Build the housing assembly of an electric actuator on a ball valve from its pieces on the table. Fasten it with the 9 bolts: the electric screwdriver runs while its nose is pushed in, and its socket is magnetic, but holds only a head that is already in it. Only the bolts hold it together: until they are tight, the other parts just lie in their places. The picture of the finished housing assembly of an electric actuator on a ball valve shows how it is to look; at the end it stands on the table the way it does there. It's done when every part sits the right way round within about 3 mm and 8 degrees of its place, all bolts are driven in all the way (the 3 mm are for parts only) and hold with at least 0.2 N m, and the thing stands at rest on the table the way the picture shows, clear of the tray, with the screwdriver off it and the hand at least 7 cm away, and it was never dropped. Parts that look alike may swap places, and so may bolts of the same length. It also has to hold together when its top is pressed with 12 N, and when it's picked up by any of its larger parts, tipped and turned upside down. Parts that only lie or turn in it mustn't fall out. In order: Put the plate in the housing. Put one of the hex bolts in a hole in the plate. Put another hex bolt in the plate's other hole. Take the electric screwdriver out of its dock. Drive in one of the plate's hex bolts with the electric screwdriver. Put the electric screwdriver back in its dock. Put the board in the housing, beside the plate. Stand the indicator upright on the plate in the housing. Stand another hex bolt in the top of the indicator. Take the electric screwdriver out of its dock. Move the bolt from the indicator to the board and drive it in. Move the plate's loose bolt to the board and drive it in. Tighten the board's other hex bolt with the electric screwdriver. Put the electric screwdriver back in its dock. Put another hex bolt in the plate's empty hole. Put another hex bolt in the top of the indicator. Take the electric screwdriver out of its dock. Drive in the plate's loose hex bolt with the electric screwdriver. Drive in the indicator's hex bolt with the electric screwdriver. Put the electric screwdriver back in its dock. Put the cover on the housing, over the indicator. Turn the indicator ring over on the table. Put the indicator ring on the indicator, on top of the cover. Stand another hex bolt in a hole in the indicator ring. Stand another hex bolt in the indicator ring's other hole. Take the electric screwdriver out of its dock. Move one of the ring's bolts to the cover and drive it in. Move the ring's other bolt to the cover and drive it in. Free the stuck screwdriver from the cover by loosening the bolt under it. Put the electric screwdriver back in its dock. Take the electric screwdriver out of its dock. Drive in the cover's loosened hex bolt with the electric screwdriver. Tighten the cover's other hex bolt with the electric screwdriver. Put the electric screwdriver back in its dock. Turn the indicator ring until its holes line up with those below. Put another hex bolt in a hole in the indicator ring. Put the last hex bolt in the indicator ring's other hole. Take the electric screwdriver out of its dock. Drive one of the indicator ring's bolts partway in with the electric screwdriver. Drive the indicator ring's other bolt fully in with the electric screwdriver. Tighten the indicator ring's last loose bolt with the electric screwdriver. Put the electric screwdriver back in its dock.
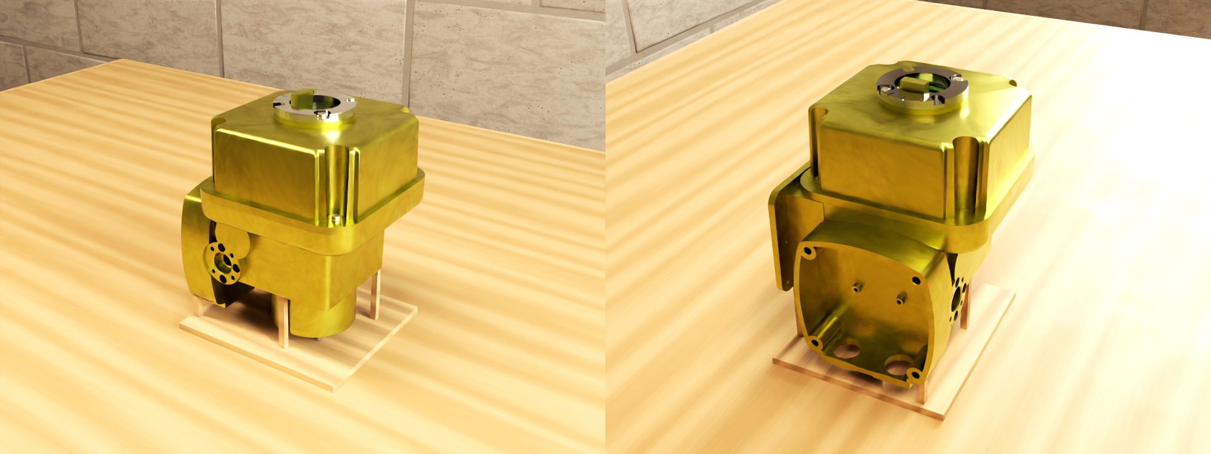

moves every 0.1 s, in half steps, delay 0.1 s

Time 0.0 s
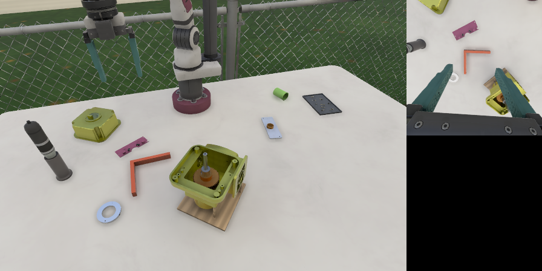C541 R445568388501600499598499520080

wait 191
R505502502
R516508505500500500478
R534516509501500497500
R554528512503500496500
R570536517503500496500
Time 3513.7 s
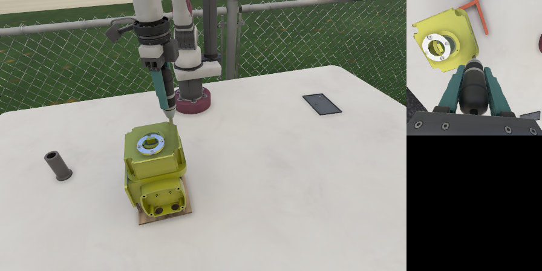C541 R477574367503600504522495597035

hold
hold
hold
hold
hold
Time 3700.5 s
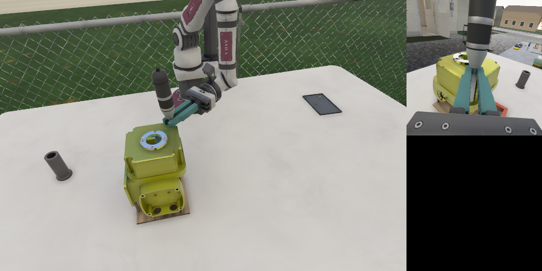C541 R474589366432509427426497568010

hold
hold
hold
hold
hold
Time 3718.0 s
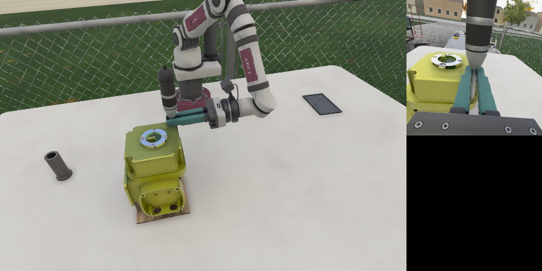C541 R473590369402509483482495598009

R504498498500464500500
R504498500500466500500
R503498501500482500500
hold
R501498502500500500500
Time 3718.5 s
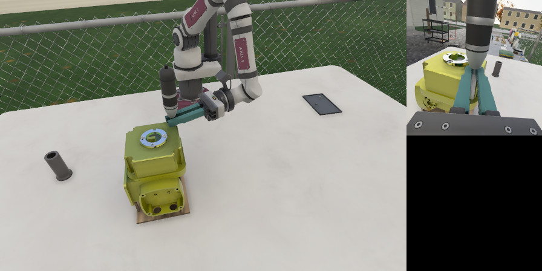C541 R474589368410508458457495590010

hold
hold
hold
hold
hold
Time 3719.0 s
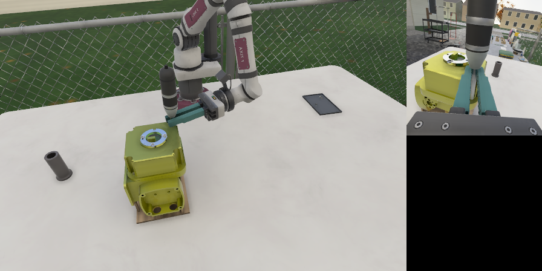C541 R474589368410509457457495590009

hold
R501500502
hold
hold
R501500502499500498514
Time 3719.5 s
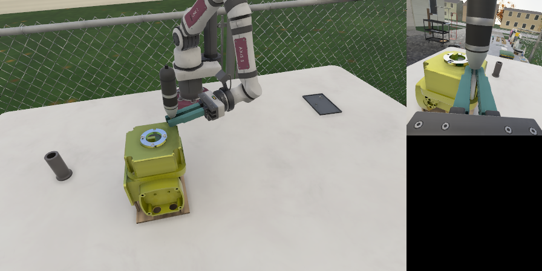C541 R474589368410508458457495590009

hold
hold
hold
hold
R504500503
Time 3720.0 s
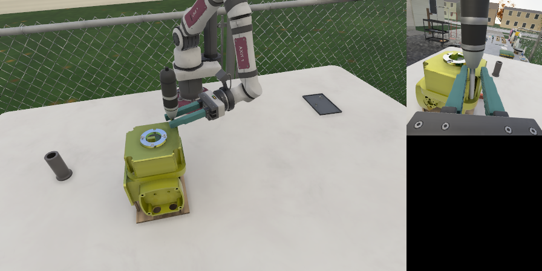C541 R474589368410509458457496590023

R509498504
R517496507
R524496510
R528496514
R529496516497502499540
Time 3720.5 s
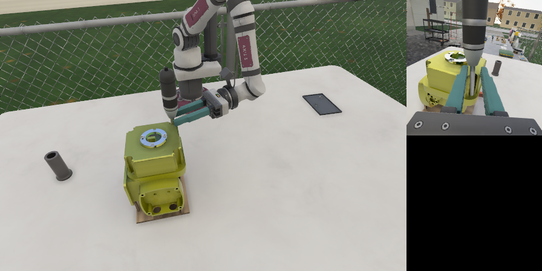C541 R478589370410509458457496590023

R527496513489502497540
R523496508481502494540
R516494505470504491540
R512494501462506489534
R509494500457506487500
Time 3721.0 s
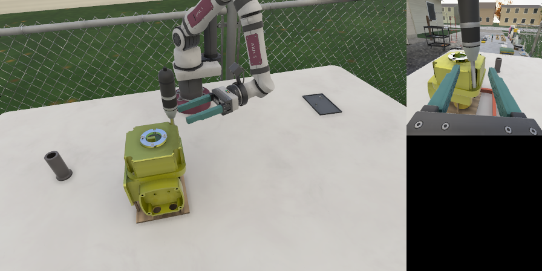C541 R484587373409506458460513590068

R509496500454506486500
R509496500453506485500
R507496501456506485500
R507496501458506486500
R506496499467506489500
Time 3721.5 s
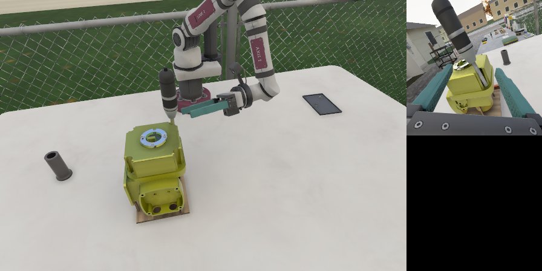C541 R486586373407502462469553579080

R504498500477504494500
R502500499486502496500
hold
hold
hold
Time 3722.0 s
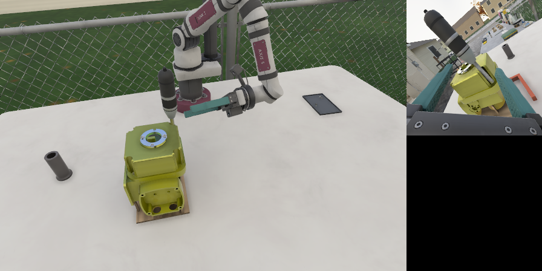C541 R487586373407501464474566570080

hold
hold
hold
hold
R497500499
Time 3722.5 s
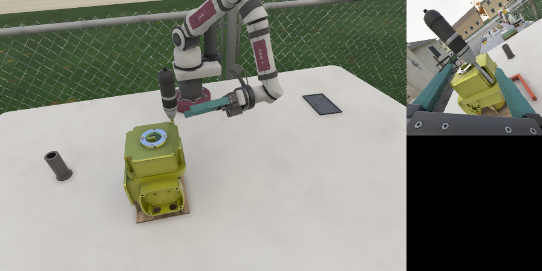C541 R487586373407501464474566570080

R495500498
R488500495
R480500493
R474500489
R471500488
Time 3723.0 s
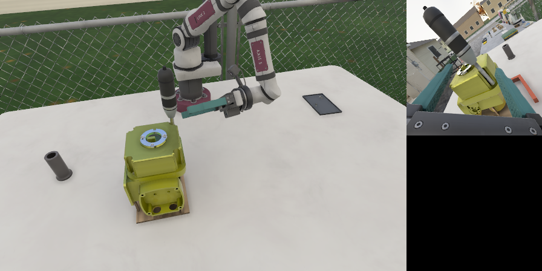C541 R484586371407501465474566570080

R471500488
R469500489
R470500491
R475500491
R479500491
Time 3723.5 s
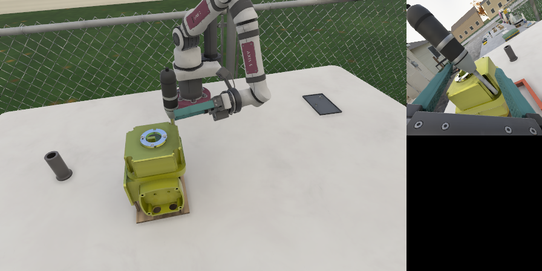C541 R476586368407501464474566570080

R487500493
R494500497
hold
hold
hold
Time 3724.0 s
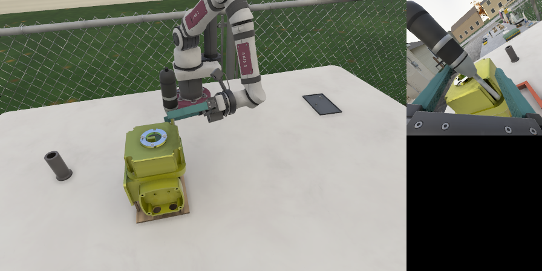C541 R474586367407501464474566570080

hold
hold
hold
hold
hold
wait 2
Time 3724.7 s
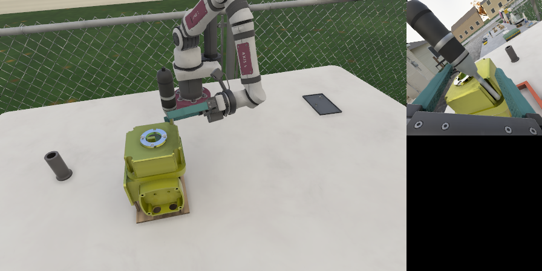C541 R474586367407501464474566570080

hold
hold
hold
hold
hold
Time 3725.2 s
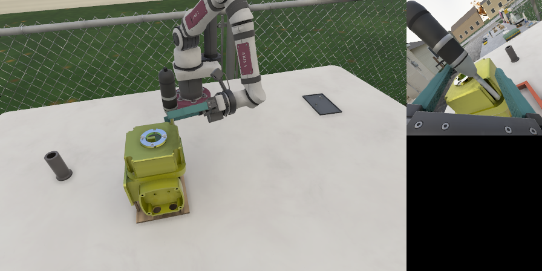C541 R474586367407501464474566570080

hold
hold
hold
hold
hold
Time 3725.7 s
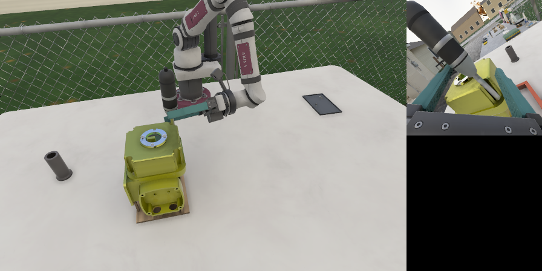C541 R474586367407501464474566570080

hold
hold
hold
hold
hold
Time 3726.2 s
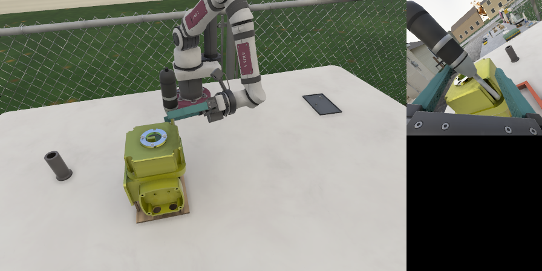C541 R474586367407501464474566570080

hold
hold
hold
hold
hold
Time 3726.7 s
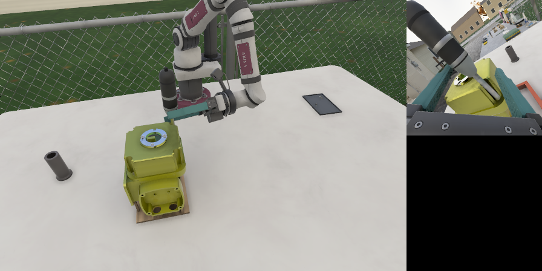C541 R474586367407501464474566570080

hold
hold
hold
hold
hold
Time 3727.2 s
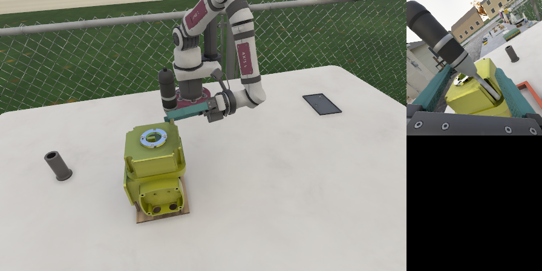C541 R474586367407501464474566570080

hold
hold
hold
hold
hold
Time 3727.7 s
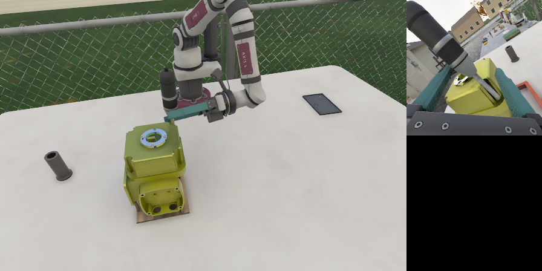C541 R474586367407501464474566570080

hold
hold
hold
hold
hold
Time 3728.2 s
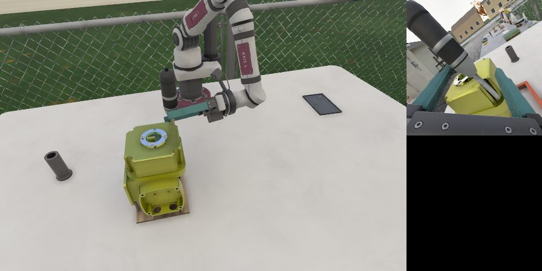C541 R474586367407501464474566570080

hold
hold
hold
hold
hold
